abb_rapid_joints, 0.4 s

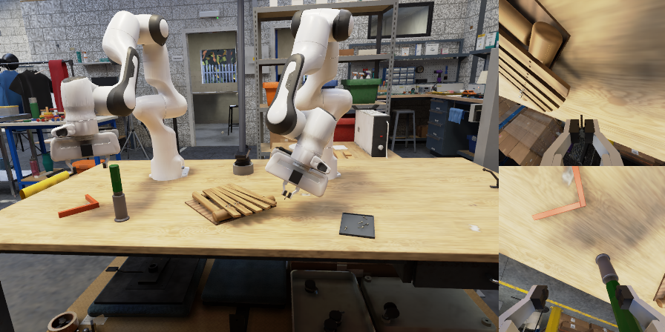R joints 46 2 -56 143 3 36 -46, 521 -441 179, 1 0 -100, -56 83 0, 80. L joints -1 17 21 143 78 16 -65, 502 209 80, 16 -44 -88, 16 89 -42, 6. Camera 1460 198 436, -96 -11 -26, -10 99 -4
T_ROB_R: MoveAbsJ [46.1,1.8,-55.8,143.1,2.7,36.0,-46.0], vmax, fine, tool0;
T_ROB_R: g_MoveTo 79.6;
T_ROB_L: MoveAbsJ [-0.9,16.8,20.6,143.0,78.2,16.0,-64.7], vmax, fine, tool0;
T_ROB_L: g_MoveTo 6.0;

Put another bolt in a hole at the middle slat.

T_ROB_R: MoveAbsJ [46.0,1.8,-55.8,143.0,3.1,36.0,-46.4], vmax, fine, tool0;
T_ROB_L: MoveAbsJ [0.5,17.7,21.7,141.3,66.4,20.0,-79.2], vmax, fine, tool0;
T_ROB_L: g_MoveTo 0.0;
